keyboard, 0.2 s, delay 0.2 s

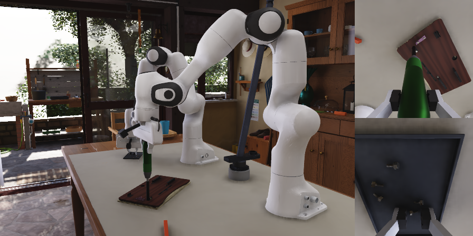R -283 471 1840, -1 100 0, -100 -1 9, 18. L -117 268 1110, -3 100 0, -49 -1 87, 33. Camera 487, 0 14 99, 100 1 0

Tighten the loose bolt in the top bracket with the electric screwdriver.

R> x6 L> x33
